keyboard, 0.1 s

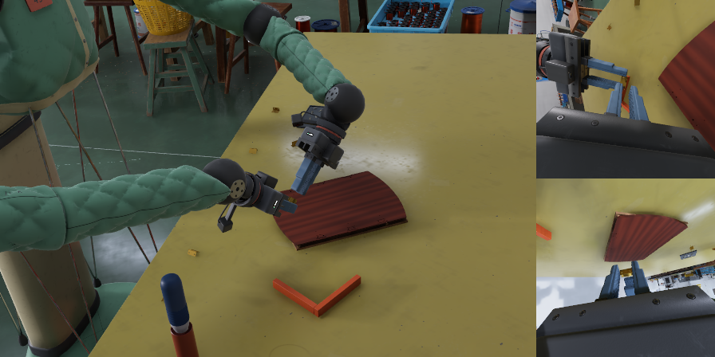R -29 756 1076, 53 67 51, -69 0 72, 22. L 4 733 1106, -53 67 -51, 48 74 47, 13. Camera 1655, -5 54 84, 100 9 0

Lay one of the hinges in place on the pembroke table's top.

R> x22 L> a2 f2 s1
